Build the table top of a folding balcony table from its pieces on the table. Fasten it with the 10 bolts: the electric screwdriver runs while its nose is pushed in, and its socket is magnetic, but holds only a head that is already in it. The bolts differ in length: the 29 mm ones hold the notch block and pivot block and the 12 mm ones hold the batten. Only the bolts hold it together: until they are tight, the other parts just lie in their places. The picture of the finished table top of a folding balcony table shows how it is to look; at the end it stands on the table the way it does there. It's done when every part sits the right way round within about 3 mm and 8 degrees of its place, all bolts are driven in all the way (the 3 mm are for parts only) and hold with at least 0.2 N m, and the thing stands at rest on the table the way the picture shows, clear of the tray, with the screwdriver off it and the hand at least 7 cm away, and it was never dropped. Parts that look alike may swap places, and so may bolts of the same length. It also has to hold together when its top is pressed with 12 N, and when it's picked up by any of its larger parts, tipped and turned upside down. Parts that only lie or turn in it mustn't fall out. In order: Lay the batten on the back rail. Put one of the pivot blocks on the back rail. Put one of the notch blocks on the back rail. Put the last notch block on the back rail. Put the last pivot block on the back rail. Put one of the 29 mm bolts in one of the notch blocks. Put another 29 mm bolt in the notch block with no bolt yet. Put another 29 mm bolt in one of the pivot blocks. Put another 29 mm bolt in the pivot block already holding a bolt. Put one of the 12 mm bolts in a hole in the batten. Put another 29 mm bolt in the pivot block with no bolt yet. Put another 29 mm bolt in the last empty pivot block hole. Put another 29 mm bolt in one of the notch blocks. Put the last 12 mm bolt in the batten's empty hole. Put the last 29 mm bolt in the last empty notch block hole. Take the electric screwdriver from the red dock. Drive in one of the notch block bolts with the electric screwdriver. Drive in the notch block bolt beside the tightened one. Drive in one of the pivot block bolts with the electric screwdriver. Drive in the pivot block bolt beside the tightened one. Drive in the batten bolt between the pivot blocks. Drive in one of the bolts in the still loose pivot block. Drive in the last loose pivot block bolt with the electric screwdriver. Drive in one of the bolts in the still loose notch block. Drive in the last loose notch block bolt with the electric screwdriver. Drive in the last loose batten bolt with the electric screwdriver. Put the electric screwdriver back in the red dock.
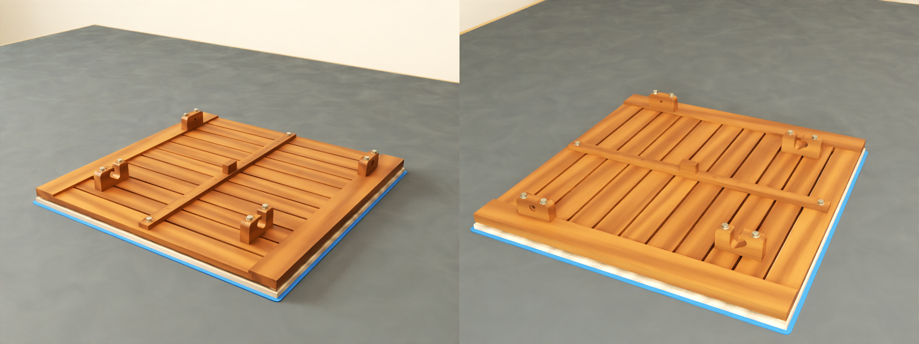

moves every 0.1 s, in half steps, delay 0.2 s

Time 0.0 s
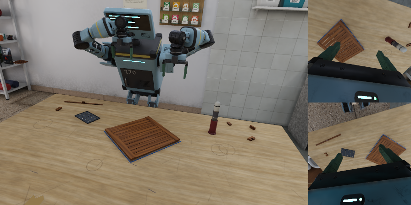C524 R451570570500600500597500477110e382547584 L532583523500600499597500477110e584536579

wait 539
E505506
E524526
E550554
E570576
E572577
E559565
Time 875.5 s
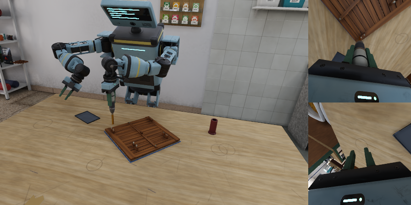C524 R359631539445577467581559505028e334570609 L448616490500600501474501403031e512571530

hold
hold
hold
hold
hold
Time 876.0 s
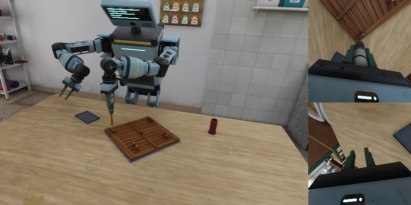C524 R359631539446577467581559505028e334570609 L448617490500600500474500403031e511572531

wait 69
L498500500
L496502499
L496506499
L498508500
L500508500
L500506500
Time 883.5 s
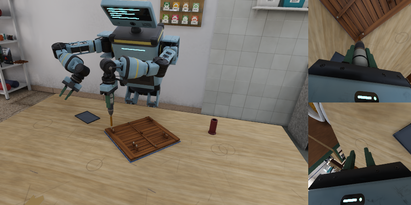C524 R359631539446577467581559505028e334570609 L447619490500600500474500403031e510572531

L500506500
L500504500
L500502500
L500498500
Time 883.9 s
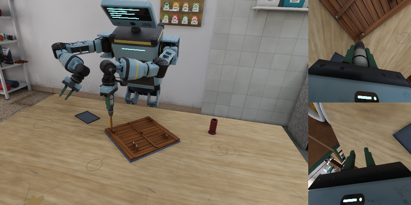C524 R359631539446577467581559505028e334570609 L447620490500600500474500403031e510573531

hold
hold
hold
hold
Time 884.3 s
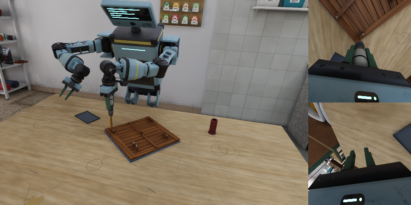C524 R359631539446577467581559505028e334570609 L447620490500600500474500403031e510573531

hold
hold
hold
hold
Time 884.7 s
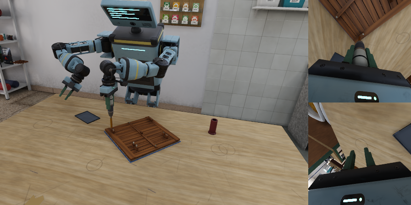C524 R359631539446577467581559505028e334570609 L447620490500600500474500403031e510573531

hold
L500500500
L500506500
L500512500
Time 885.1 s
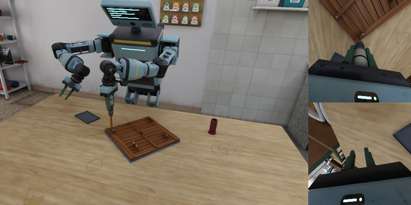C524 R359631539446577467581559505028e334570609 L447620490500600500474500403031e510573531

L500514502
L500512502
L500510500
L500510500
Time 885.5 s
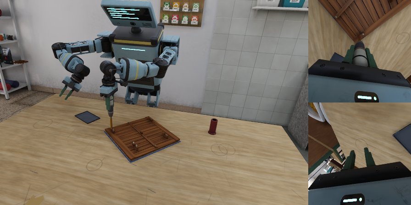C524 R359631539445577467581559505028e334570609 L447621490500600500474500404031e510574531

L500510500
L500512500
hold
hold
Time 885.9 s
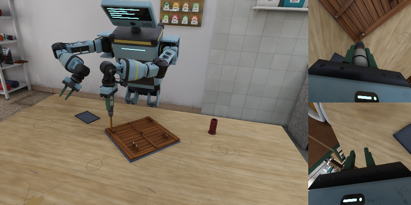C524 R359631539446577467581559505028e334570609 L447622490500600500474500403031e510574531

L502512500
hold
hold
L500512500
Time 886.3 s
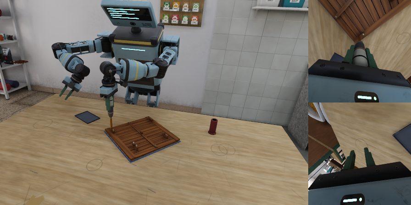C524 R359631539446577467581559505028e334570609 L447622490500600500474500403031e510574531

hold
hold
L500512500
hold
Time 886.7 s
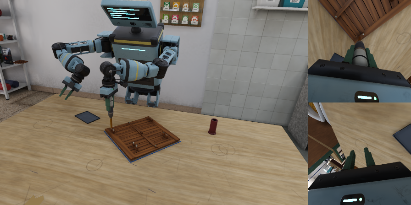C524 R359631539446577467581559505028e334570609 L447622490500600500474500403031e510574531

hold
L500512500
hold
L500514500
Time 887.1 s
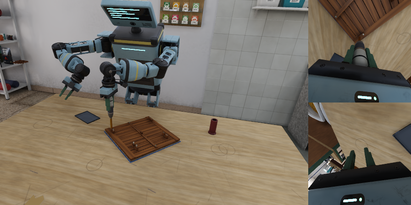C524 R359631539445577467581559505028e334570609 L447622490500600500474500403031e510574531

hold
hold
hold
hold
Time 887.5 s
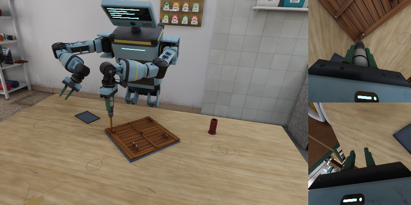C524 R359631539445577467581559505028e334570609 L447623490500600500474500403031e510574531

hold
hold
hold
hold
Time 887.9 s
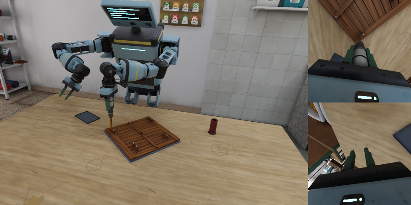C524 R359631539445577467581559505028e334570609 L447623490500600500474500403031e510574531

L500512500
hold
L500514500
hold
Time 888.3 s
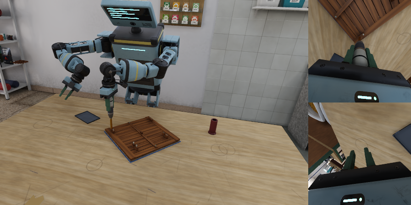C524 R359631539445577467581559505028e334570609 L447623490500600500474500403031e510574531

L500512500
hold
hold
L500512500
